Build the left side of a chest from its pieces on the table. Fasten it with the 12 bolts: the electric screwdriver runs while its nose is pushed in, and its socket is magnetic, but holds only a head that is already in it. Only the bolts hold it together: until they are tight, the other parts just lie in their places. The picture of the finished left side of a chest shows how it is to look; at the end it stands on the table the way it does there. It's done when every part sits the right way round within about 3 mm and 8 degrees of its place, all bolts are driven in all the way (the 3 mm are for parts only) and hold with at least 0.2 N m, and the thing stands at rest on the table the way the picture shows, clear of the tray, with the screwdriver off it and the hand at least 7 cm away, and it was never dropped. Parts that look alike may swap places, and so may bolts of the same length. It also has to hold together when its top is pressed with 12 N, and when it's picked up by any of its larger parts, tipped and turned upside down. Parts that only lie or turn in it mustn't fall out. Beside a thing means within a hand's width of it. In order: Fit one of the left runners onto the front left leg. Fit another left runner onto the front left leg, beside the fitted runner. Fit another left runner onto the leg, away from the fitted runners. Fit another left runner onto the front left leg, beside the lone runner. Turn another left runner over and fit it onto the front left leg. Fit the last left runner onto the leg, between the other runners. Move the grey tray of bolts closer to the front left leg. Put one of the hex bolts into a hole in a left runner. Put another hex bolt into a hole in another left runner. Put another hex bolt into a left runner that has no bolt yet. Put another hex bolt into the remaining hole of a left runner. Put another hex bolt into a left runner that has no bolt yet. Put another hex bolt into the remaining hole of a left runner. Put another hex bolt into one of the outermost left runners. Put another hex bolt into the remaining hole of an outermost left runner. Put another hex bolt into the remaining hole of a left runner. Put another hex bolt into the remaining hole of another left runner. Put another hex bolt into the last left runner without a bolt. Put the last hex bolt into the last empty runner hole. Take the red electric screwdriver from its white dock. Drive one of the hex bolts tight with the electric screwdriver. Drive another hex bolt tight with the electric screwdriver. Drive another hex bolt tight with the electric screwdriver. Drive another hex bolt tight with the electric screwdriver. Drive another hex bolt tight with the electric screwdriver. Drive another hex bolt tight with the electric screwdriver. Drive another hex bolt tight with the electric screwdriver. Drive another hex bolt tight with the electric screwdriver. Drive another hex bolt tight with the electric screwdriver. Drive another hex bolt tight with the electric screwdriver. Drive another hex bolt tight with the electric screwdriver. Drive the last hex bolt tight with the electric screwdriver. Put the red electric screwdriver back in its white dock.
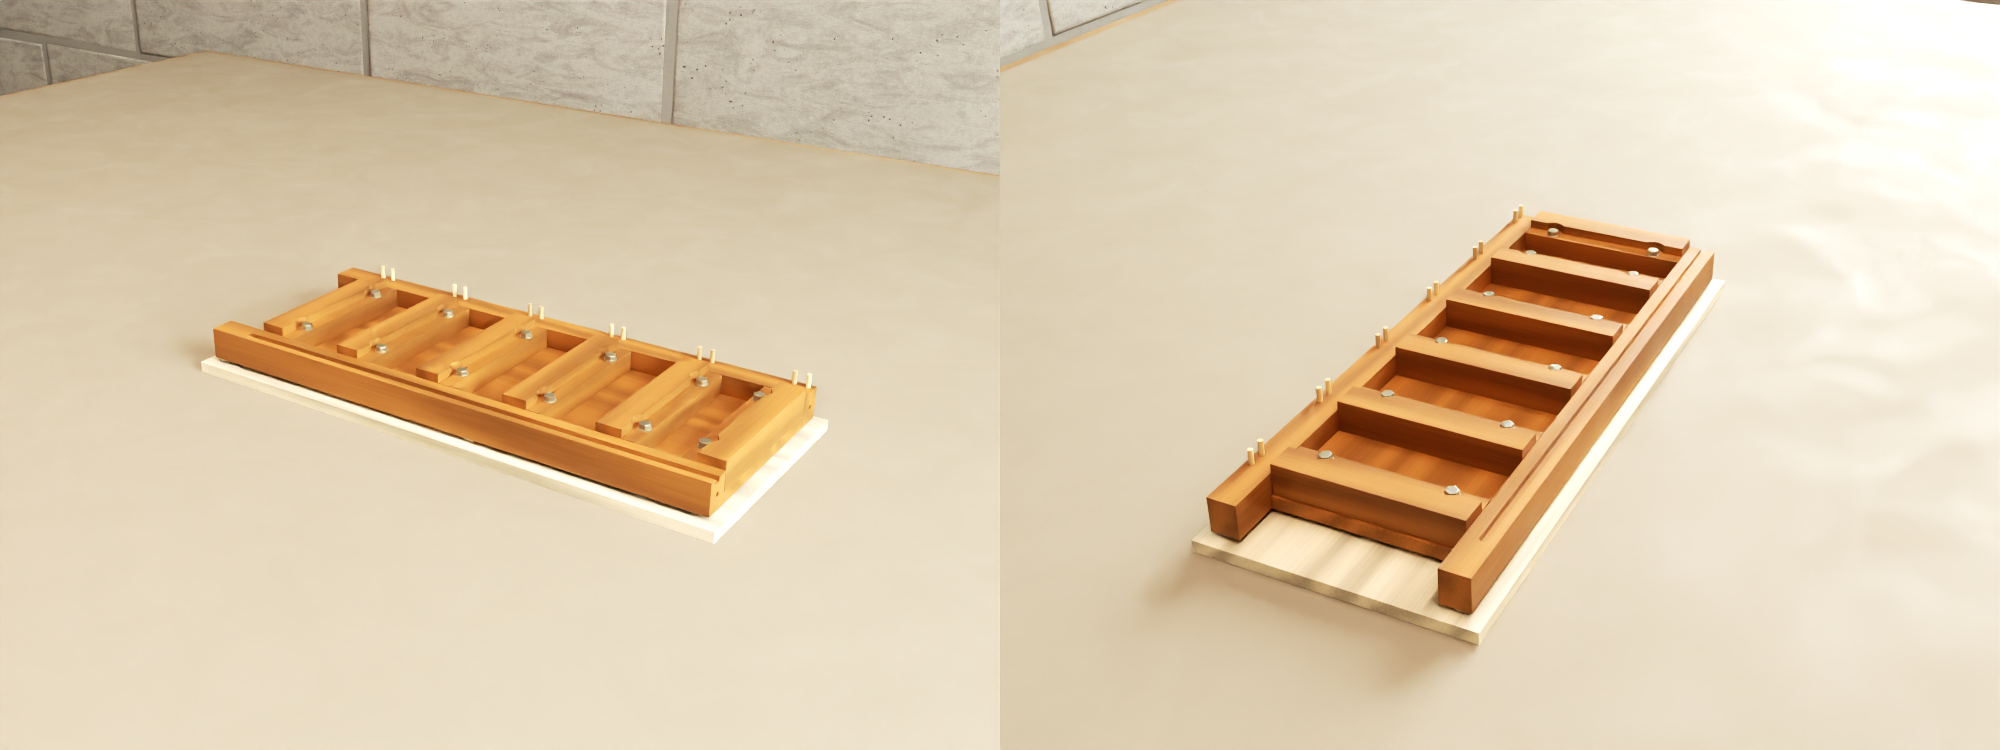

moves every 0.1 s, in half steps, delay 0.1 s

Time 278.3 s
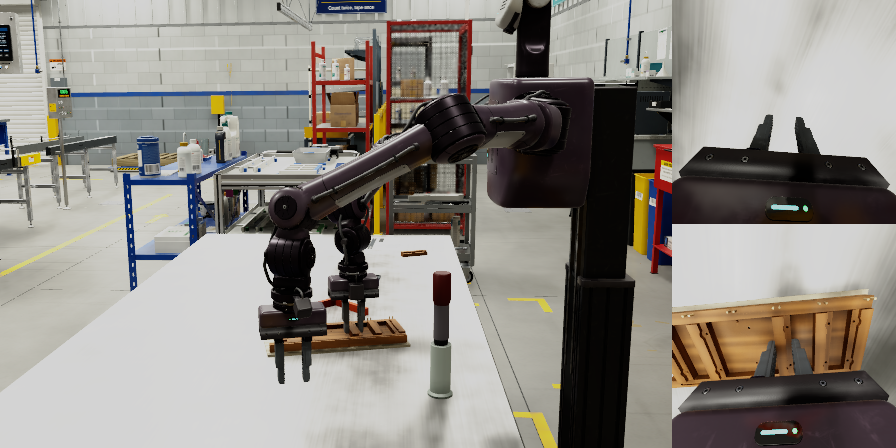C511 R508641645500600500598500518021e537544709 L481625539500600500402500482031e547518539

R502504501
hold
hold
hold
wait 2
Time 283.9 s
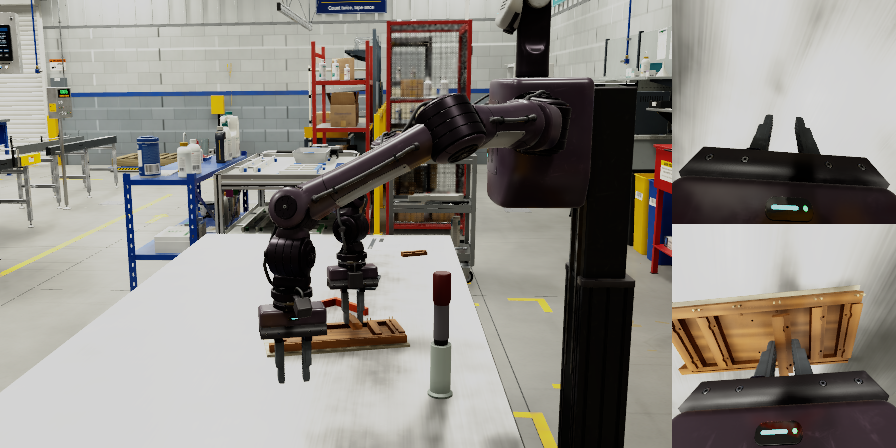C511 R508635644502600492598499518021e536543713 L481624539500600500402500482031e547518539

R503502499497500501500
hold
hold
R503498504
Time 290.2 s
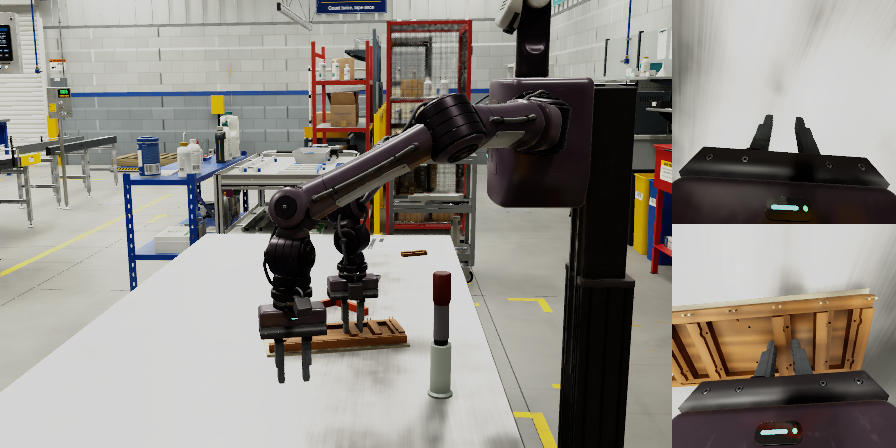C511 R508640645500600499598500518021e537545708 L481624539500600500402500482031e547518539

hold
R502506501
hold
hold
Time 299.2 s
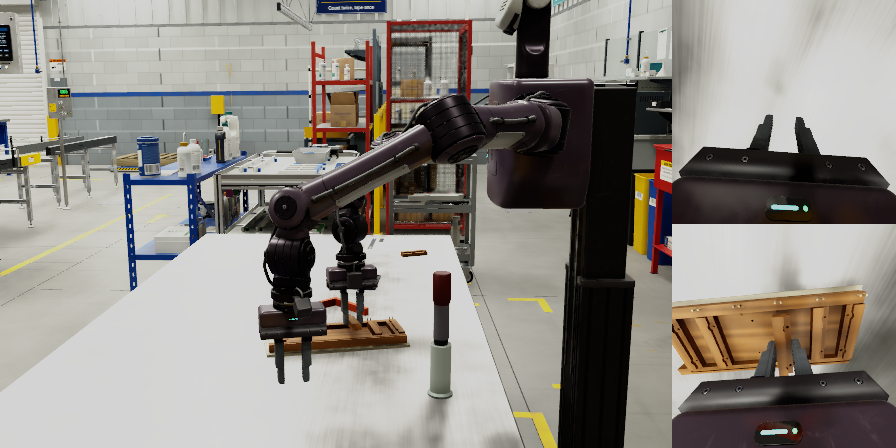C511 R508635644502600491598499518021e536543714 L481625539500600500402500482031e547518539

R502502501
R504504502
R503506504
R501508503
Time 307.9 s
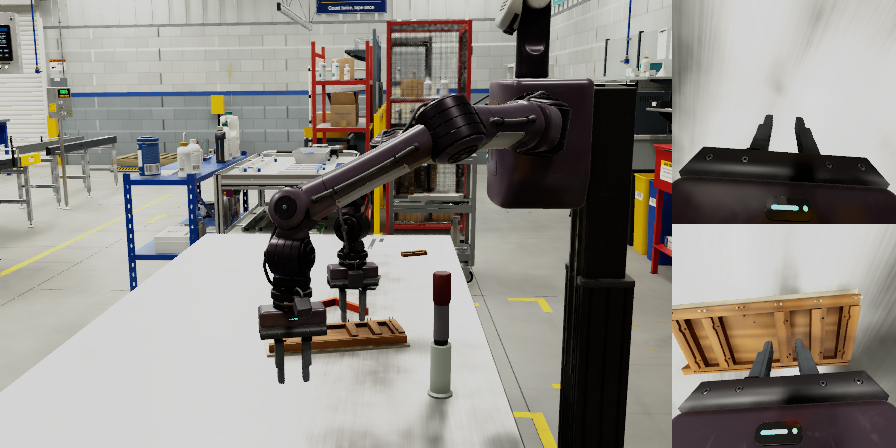C511 R508632645500600498598501518031e535540711 L481624539500600500402500482031e547518539

R502472501e494474495
R504486502
hold
hold
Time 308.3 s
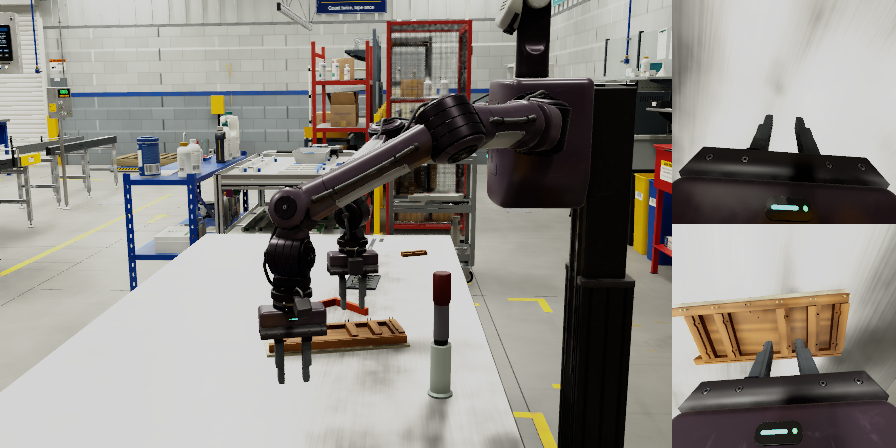C511 R508626645500600498598501518031e534534712 L481625539500600500402500482031e547518539

R502498501
hold
B500498500
B500490500
B500477500
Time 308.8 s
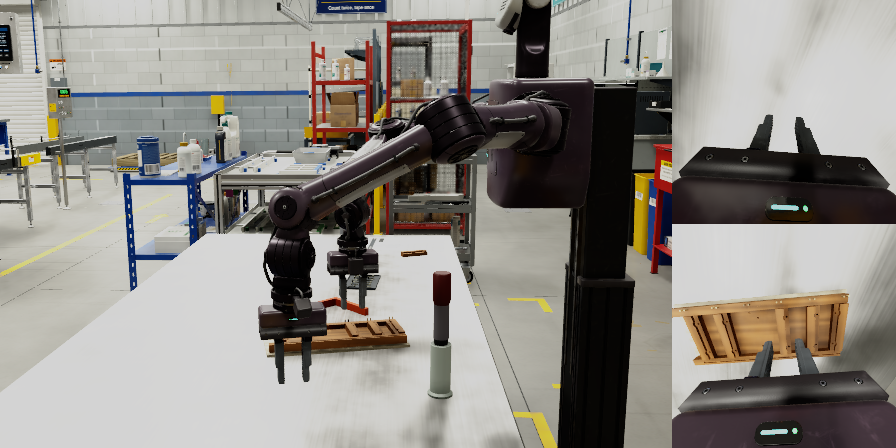C511 R508626645500600499598500518031e534534712 L481625539500600500402500482031e547518540

B500464500
B500454500
B500446500
B500441500
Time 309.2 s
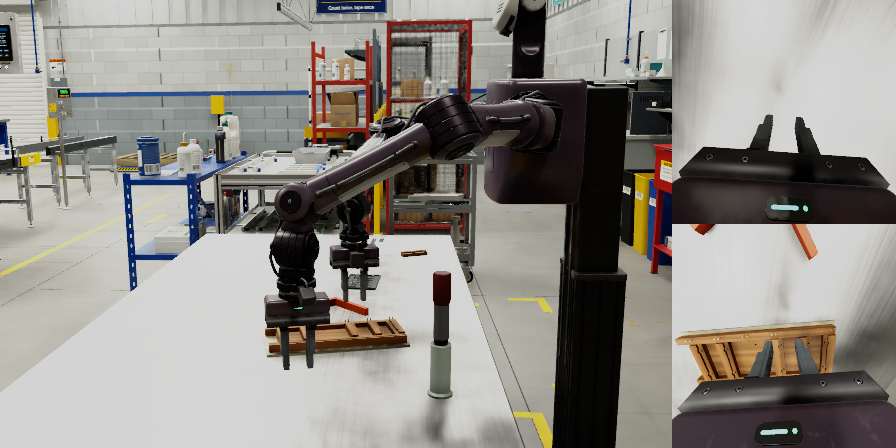C511 R510626663500600498598500518031e535534727 L482624557500600500402500482031e548517554

B500440500
B500441500
B500446501
B500453501
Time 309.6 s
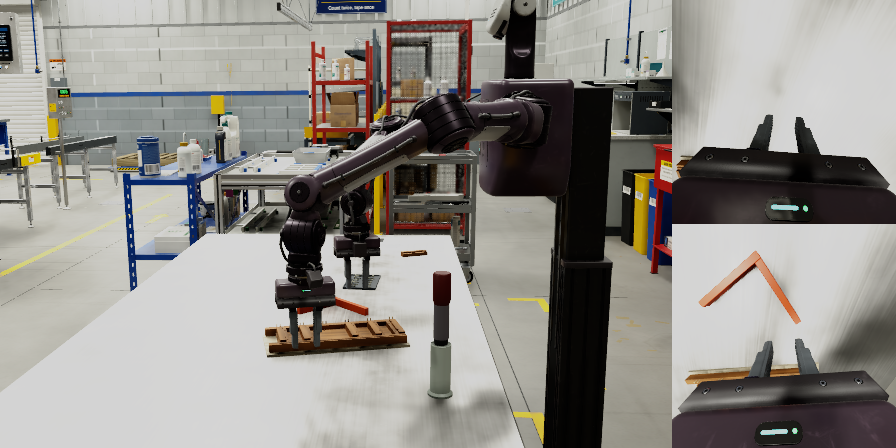C511 R512626686500600498598500518031e537534753 L484624580500600500402500482031e550518580

B500463500
B500475500
B500489500
hold
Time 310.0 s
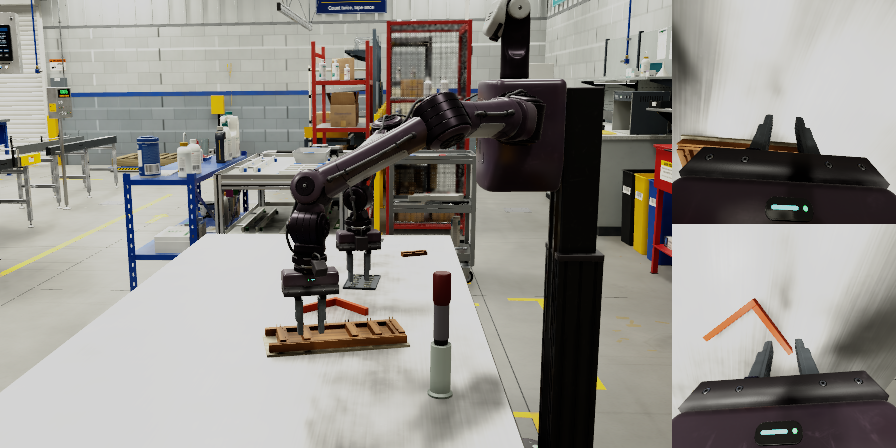C511 R513626704500600498598501518031e538534769 L486624598500600499402500481031e552518597

hold
hold
hold
hold
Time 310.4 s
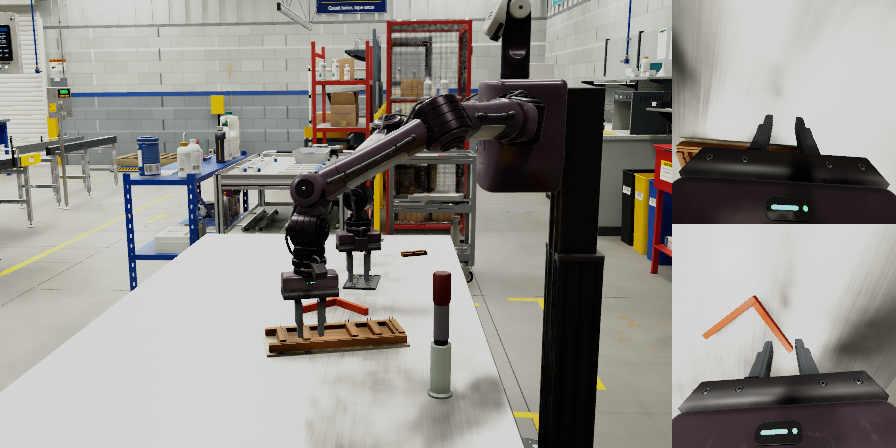C511 R513626702500600499598500519031e538534769 L486625596500600500402500481031e552518598

hold
hold
hold
hold
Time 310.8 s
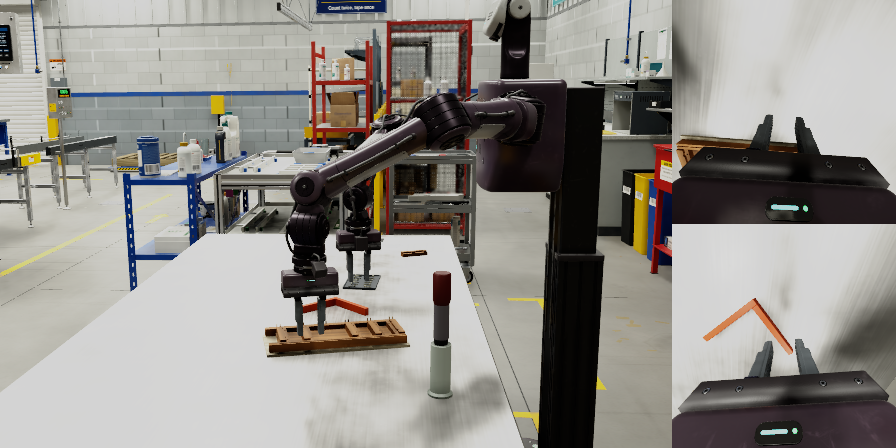C511 R513626704500600498598500518031e539534770 L486624598500600500402500481031e552518598

hold
hold
hold
hold
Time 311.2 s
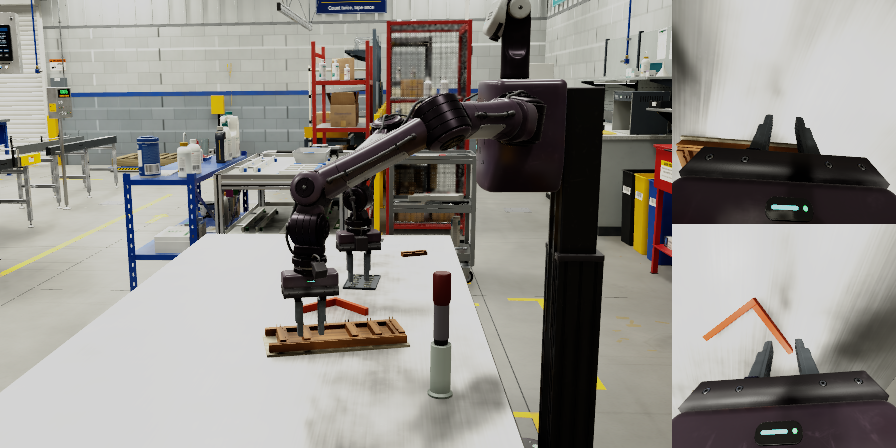C511 R513626703500600498598500519031e539534770 L486625597500600500402500481031e552518598

hold
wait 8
R502496501
R502492501e498488495
R501484503
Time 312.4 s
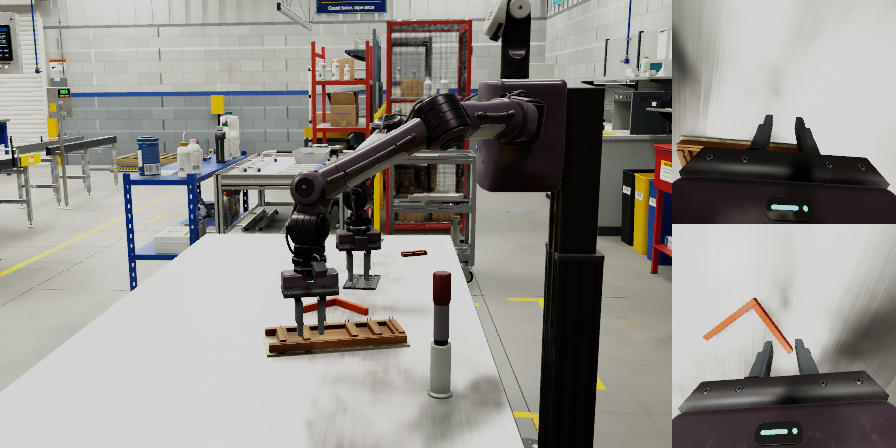C511 R513626703500600498598500518031e539534770 L486625597500600500402500481031e552518598

R503478504e496476498
R507476512500502500500e496470505
R508474524500506500500e498466517
R512478539500510500500
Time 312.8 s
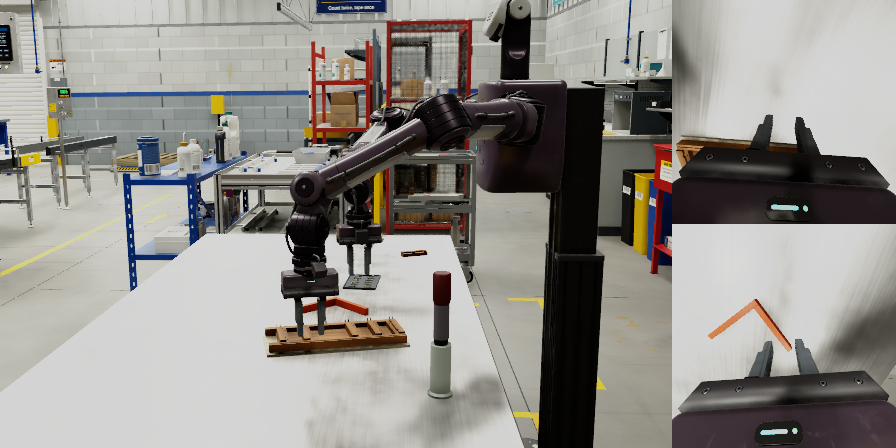C511 R514621705500600499598501517031e538529771 L486625597500600500402500481031e552518598

R519486556500514500500e505480549
R525494572500520500500e510474563
R529498587500524500500
R532500594501524498500e526494584
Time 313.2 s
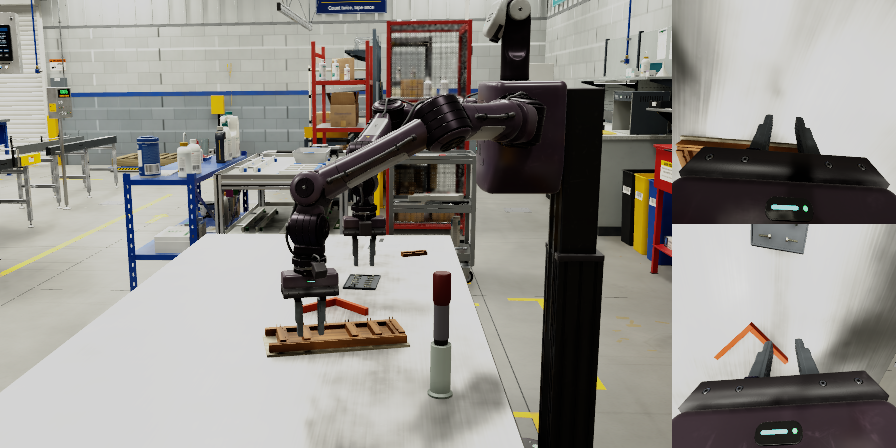C511 R518619718499600499600501504031e539523782 L486625598500600500402500482031e552518598

R534504594501524498515 Le491498509
R534504594500526500500
R534506594500526500500
R534508594501526498500
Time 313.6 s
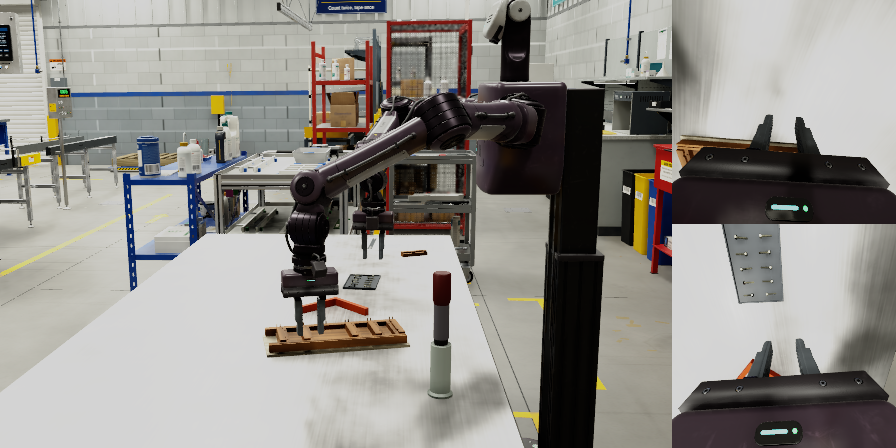C511 R525620739499600499599501485041e547521802 L486624597500600500402500481031e552518598

R533506592501524498500
R533506592500524500500
R533508592500526500500e567496564
R532508594501526498500 Le493502505
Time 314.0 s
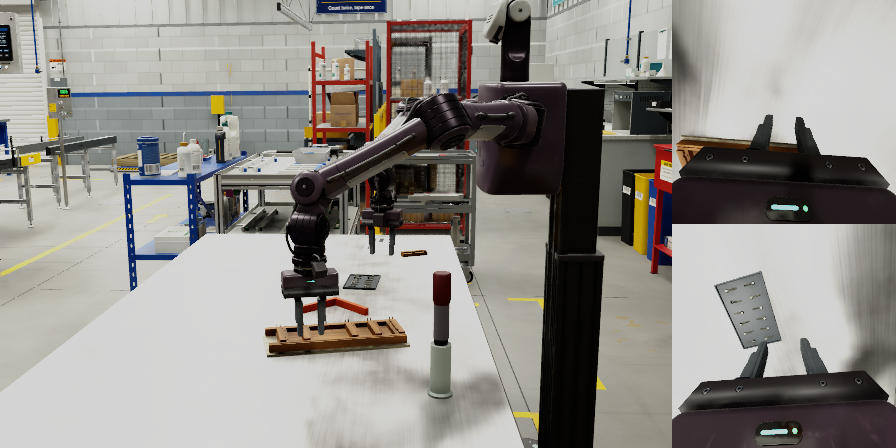C511 R532621759499600499594500466046e560523819 L486625597500600500402500481031e552518598

R531508595501524498500
R530510597500524500500e581500548
R529508596500526500500
R530510595500526500500
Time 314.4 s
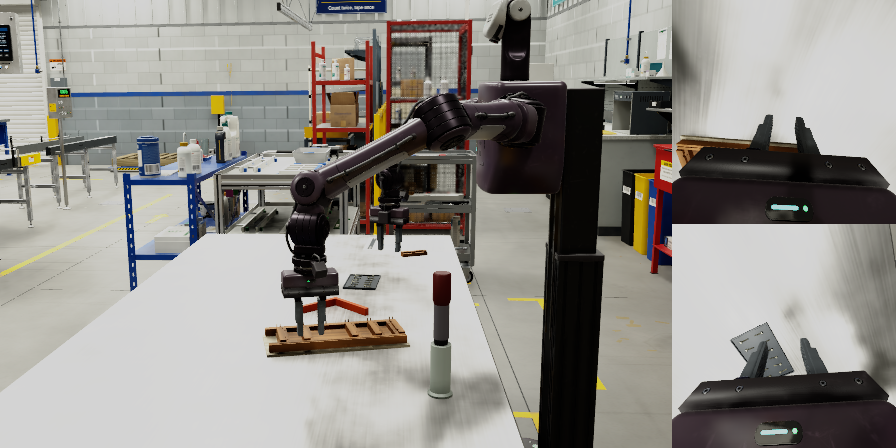C511 R539623781500600499585500448046e579522832 L486625598500600500402500481031e552518598

R529510596502526501500
R529512596503526499500e573498520
R532512594501524498500
R533514592500524500500
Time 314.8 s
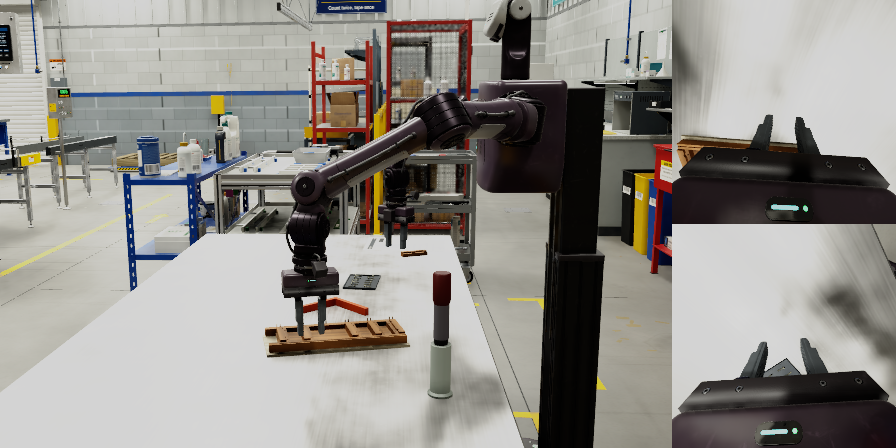C511 R545626802500600499573500432046e598523839 L486624598500600500402500481031e552518598

R533516592500526500500
R533514592502526501500
R536514591502524501500
R536514591500524500500
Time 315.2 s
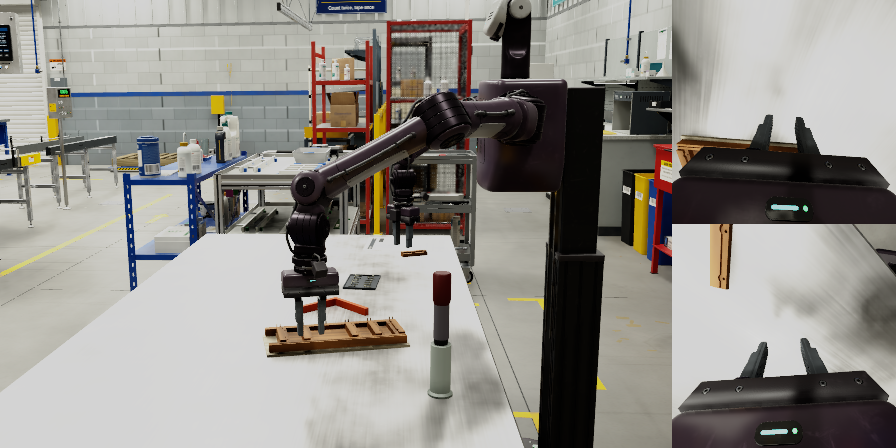C511 R553629822500600500559500419046e613523840 L486624598500600500402500481031e552517598

R533512592500526500500
R530512588502526501500
R529514586502524501500
R526512575500520500500e507506499
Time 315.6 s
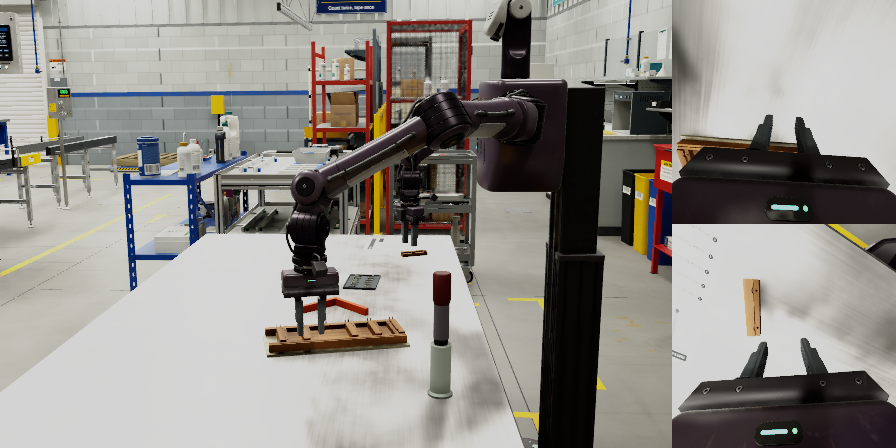C511 R560633843500600500542500409046e622522839 L486624598500600500402500481031e552517598

R523508562501516498500
R516506545502512501500
R510504529502508501500
R506502516500504500500
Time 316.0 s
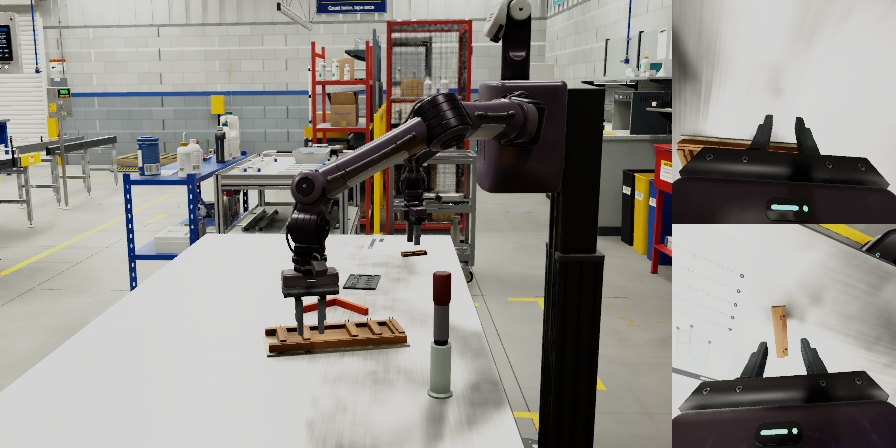C511 R565635855500600500531500405046e624523839 L486624598500600499402500481031e552518598

hold
hold
hold
hold
hold
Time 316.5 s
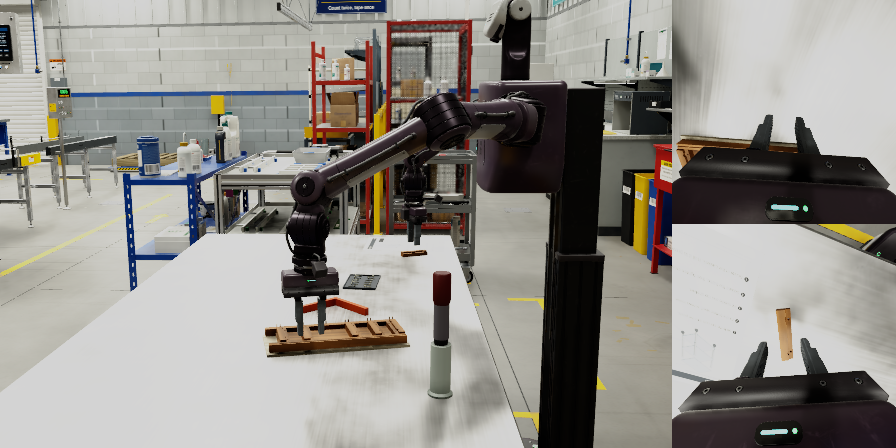C511 R565635857500600500530500405046e623523839 L486624598500600500402500481031e552518598

R503498499
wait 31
R501504498
R501512498
R504520497
R504528497
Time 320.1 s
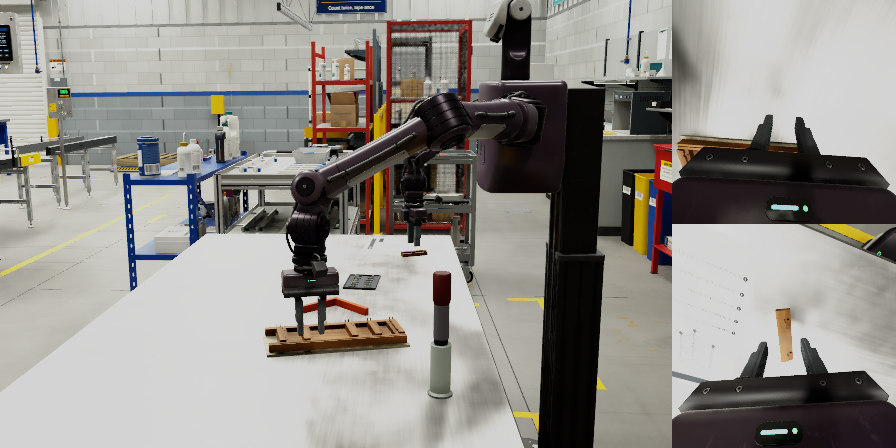C511 R565637857500600500530500405046e622523839 L486624598500600500402500481031e552518598

R504530497
R501526498
R501520498
R501512498
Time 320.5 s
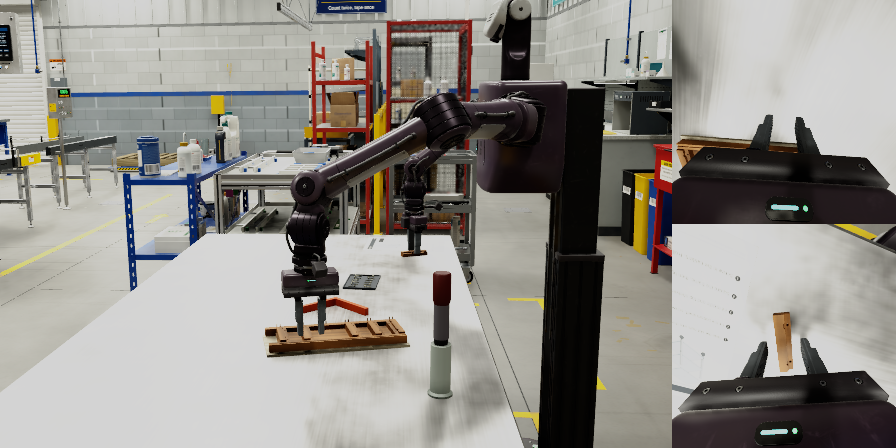C511 R565642856500600500530500405046e618524840 L486624598500600500402500481031e552518598

R503504499
hold
hold
R500498500500500500460
R500498500500500500460
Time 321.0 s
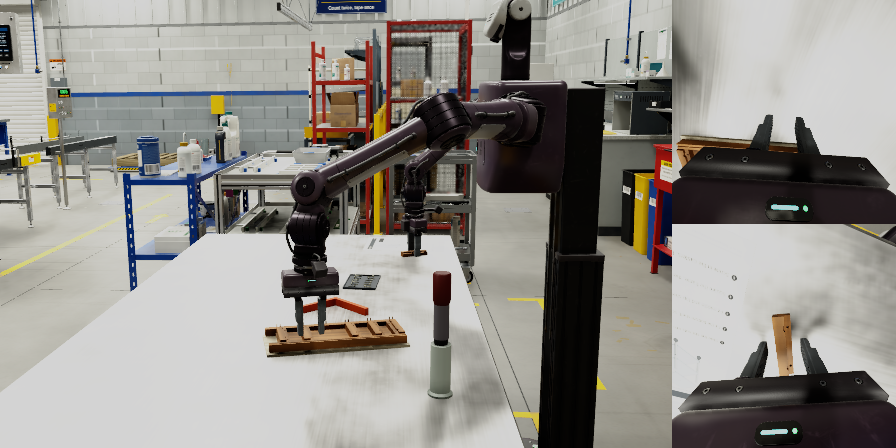C511 R565645856500600500530500405046e617524840 L486624598500600500402500481031e552518598

R501498498500500500460
hold
R503498499502500501466
hold
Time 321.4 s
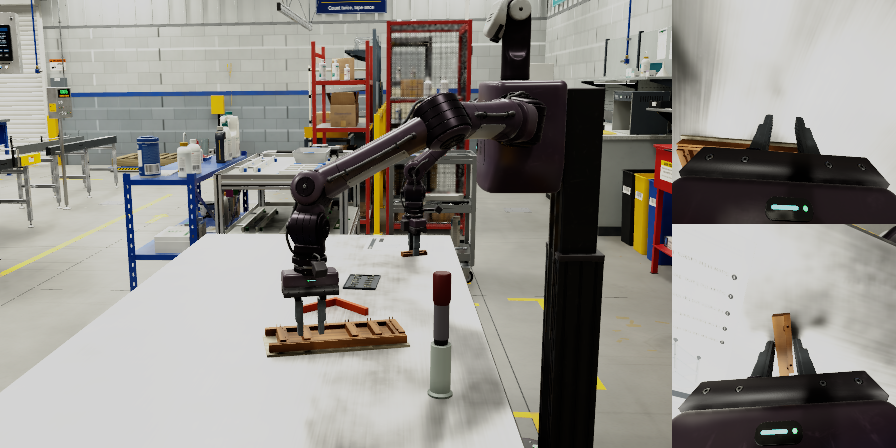C511 R565645856500600500530500405022e617524840 L486624598500600500402500481031e552518598

hold
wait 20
R501494498
R502486501
R502478501
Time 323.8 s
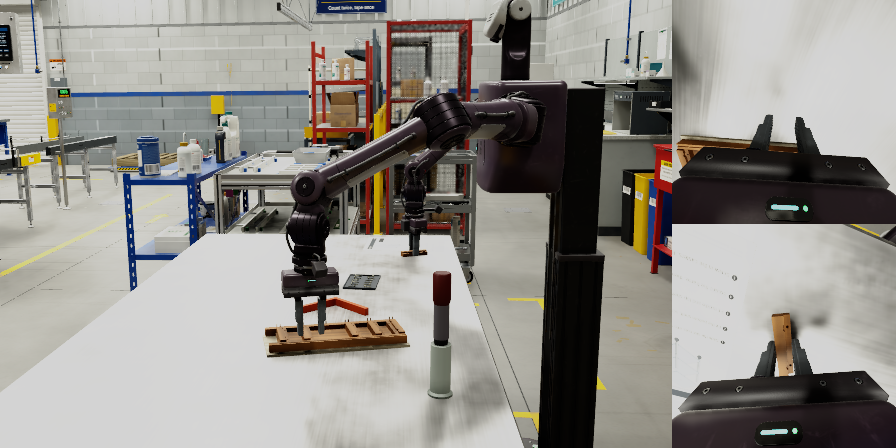C511 R565645856500600500530500405021e618524840 L486624598500600500402500481031e552518598

R503474499
R501474498
R500476500
R502482501
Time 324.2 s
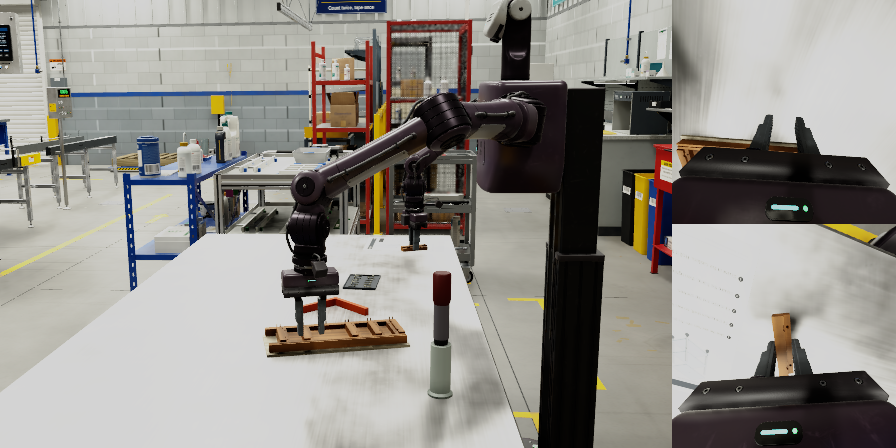C511 R565639856500600501530501405021e621523839 L486624598500600500402500481031e552518598

R501490498
hold
hold
hold
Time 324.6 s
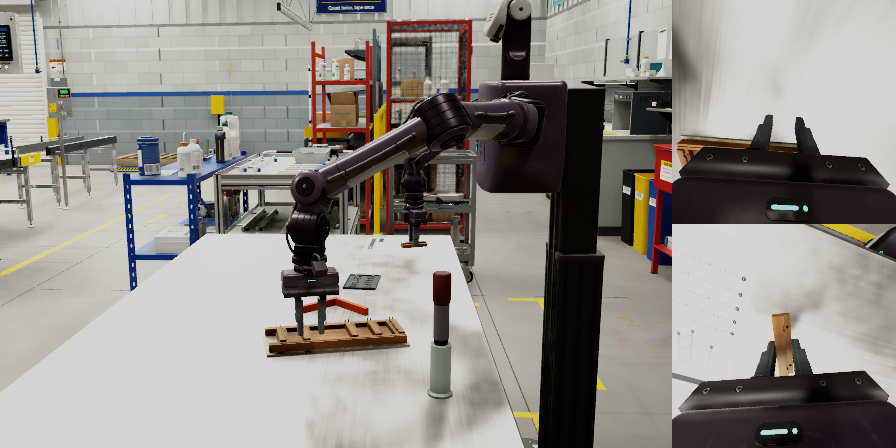C511 R565637856500600501530501405021e622523839 L486624598500600500402500481031e552518598

hold
B500505500
B500515500
R502496496 B500527500
B500539500
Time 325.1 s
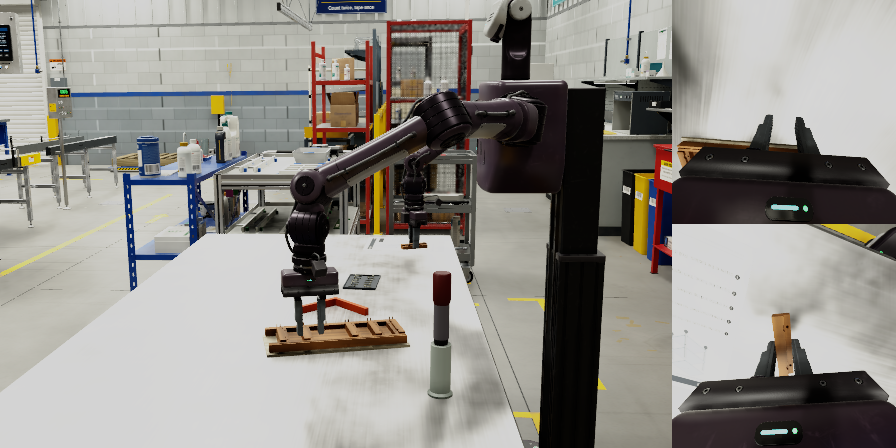C511 R565638853500600500530500405021e622523837 L486624595500600499402500482031e552518595

B500548500
B500555500
B500559500
B500559500
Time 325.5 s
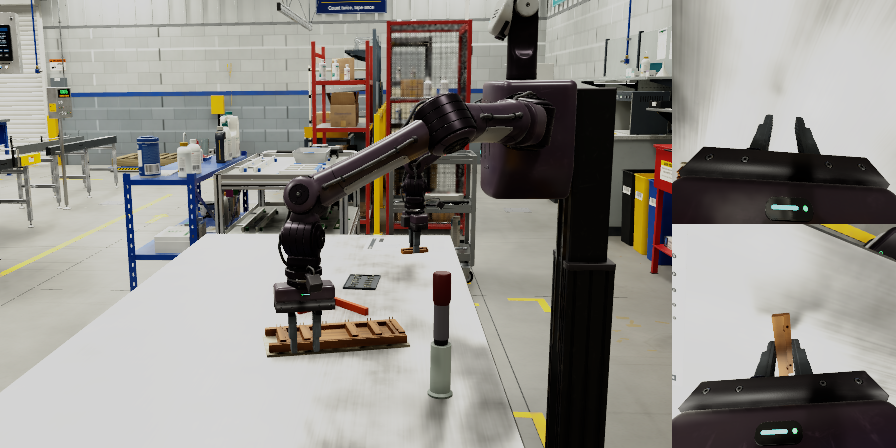C511 R562637830500600501530501405021e621523816 L484625571500600500402500481031e550518575

B500558500
B500554500
B500547500
B500538501
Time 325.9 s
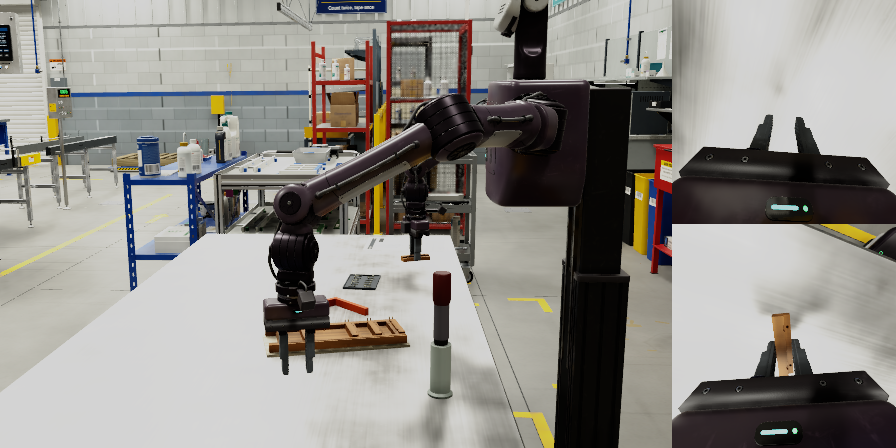C511 R561637804500600501530501405021e618523790 L482625546500600500402500481031e548518549

B500528501
B500516500
hold
hold
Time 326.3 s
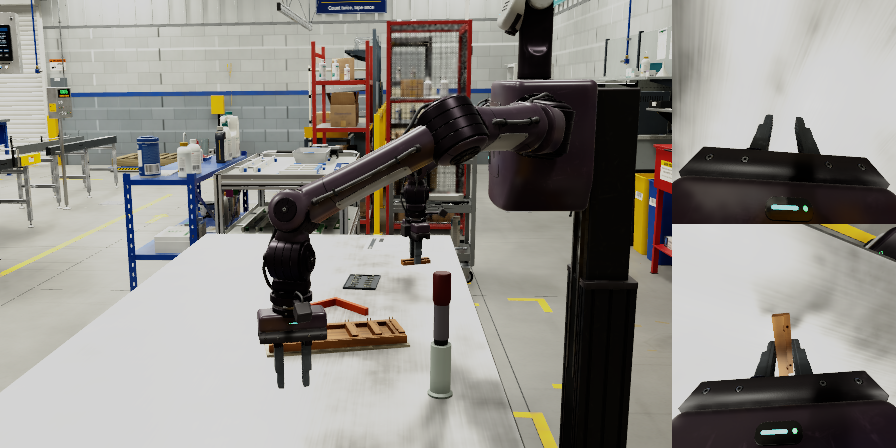C511 R560637794500600501530501405021e617523777 L481625535500600500402500481031e547518536

hold
hold
hold
hold
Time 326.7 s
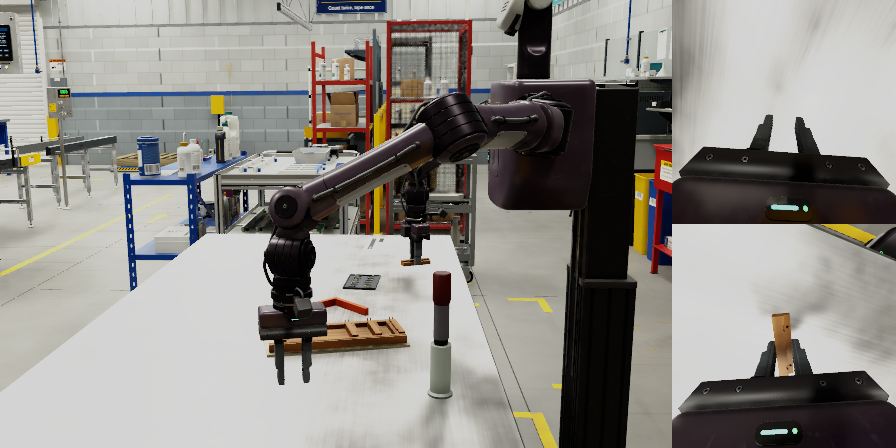C511 R560638795500600500530500405021e617523778 L481624536500600499402500481031e547518536

hold
hold
hold
hold
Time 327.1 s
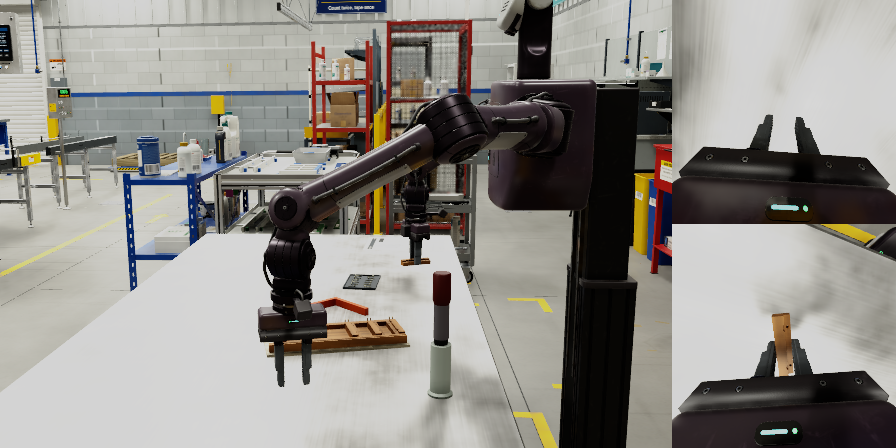C511 R560637795500600501530501405021e617523778 L481624536500600500402500481031e547518536

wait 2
R503496499
R503492499
R501486498
R501480498
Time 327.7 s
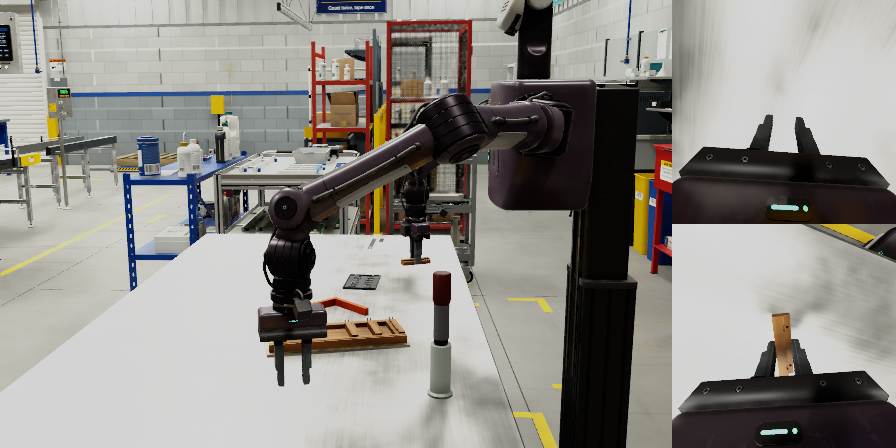C511 R560637795500600501530501405021e618522777 L481624536500600500402500481031e547518536

R499474493500498500500
R495470482500494500500
R487470467500490500500
R478474449498488499500
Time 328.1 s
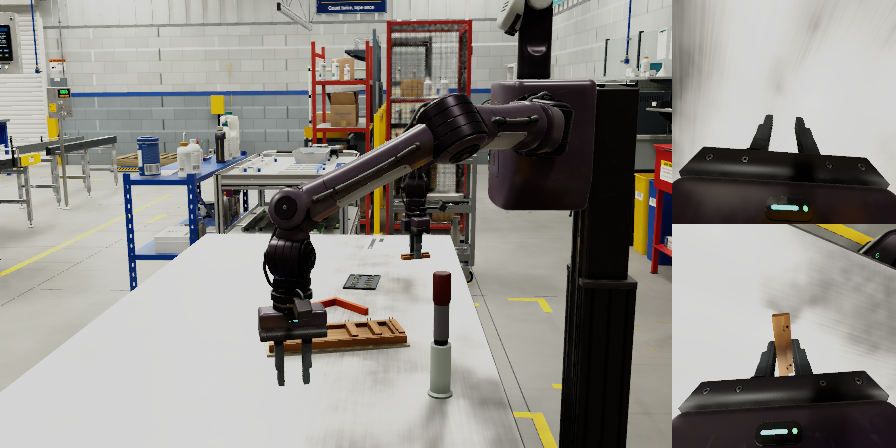C511 R559632793500600501532501405021e620522777 L481624536500600499402500481031e547518536

R473482433498484499500
R467490417498478499500
R464492409497476501500
R465492407497476501500
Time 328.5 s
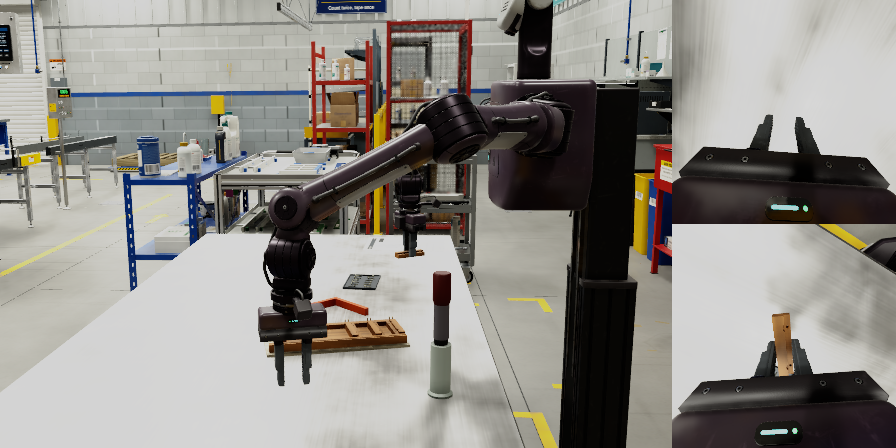C511 R553628779500600500544500410021e617522778 L481624536500600500402500481031e547518536

R465494407498476499500
R463496406498474499500
R463496406497474501500
R463494406497476501500
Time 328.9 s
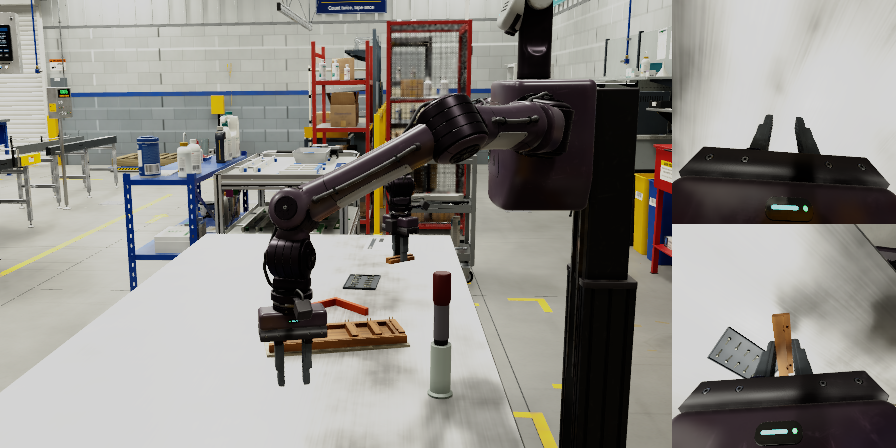C511 R544626758501600498561498421021e607523778 L481624536500600500402500481031e547518536

R464496409499476502500e422504491
R467498408497474501500
R465498407497474501500
R466500406497476501500
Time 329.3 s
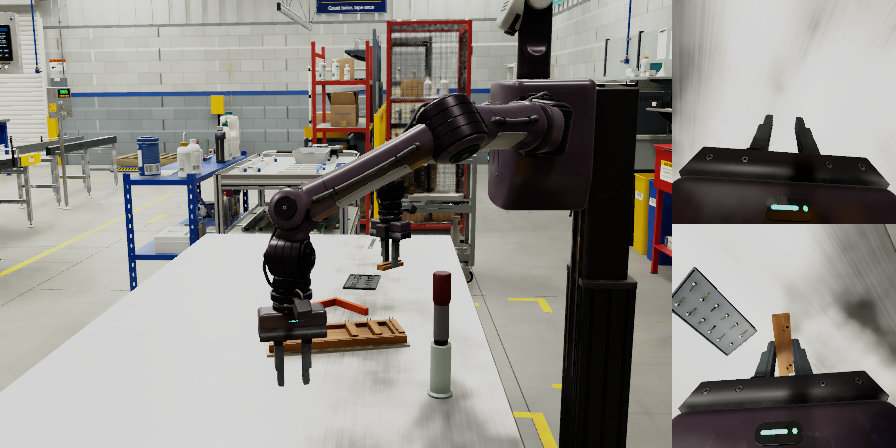C511 R535626737500600497575498434021e591525776 L481624536500600500402500481031e547518536

R465500407497476501500
R465498407497474501500e410506456
R465498407499474502500
R464498409499476502500
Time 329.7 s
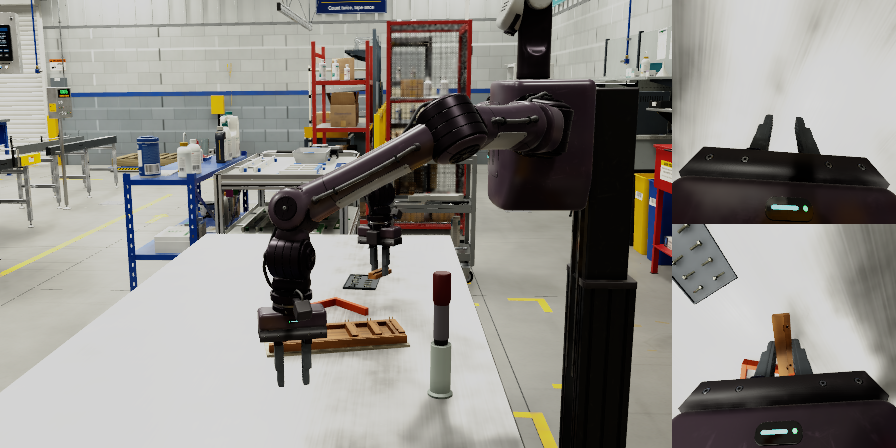C511 R527626716501600496586497450021e572527769 L481624536500600500402500481031e547518536

R466500410497476501500
R464500409497476501500
R464500409497476501500e430504428
R464502409496474503500
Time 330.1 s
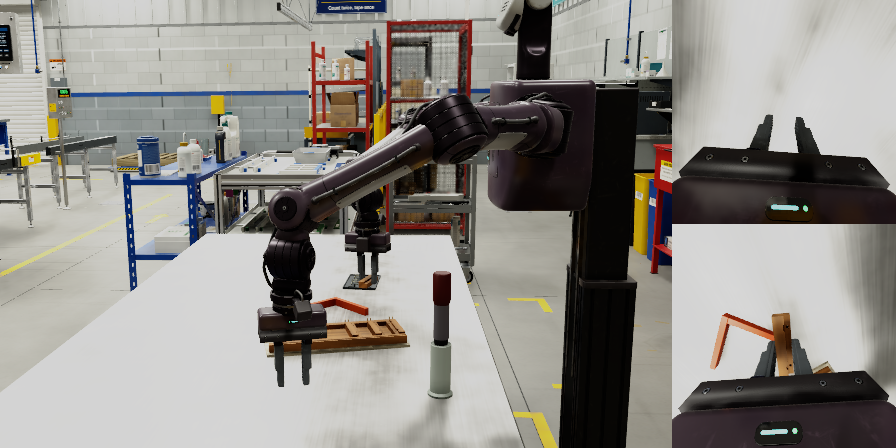C511 R518626696501600495594497467021e555529756 L481625536500600500402500481031e547518536

R464504409496474503500
R464508409497476501500
R464508409499476502500
R464508409498476504500
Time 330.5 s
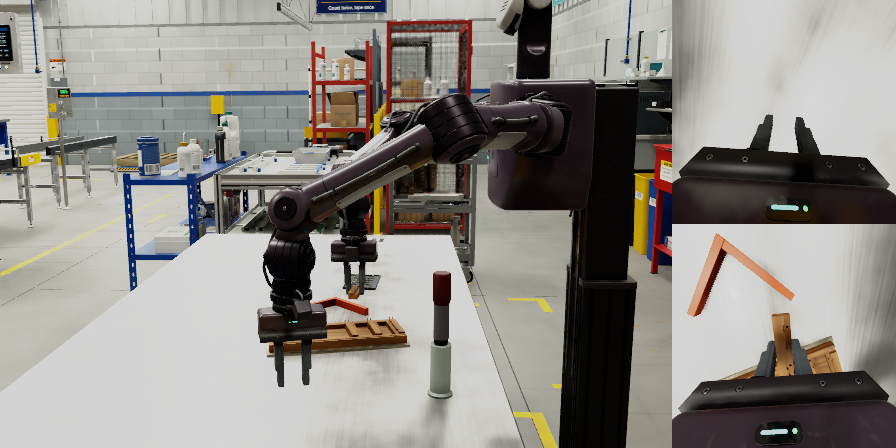C511 R509628675502600493599497486021e542531739 L481625535500600500402500481031e547518536

R466506410496476503500e468502406
R469506414496476503500
R469506422498478504500
R474512434498480504500
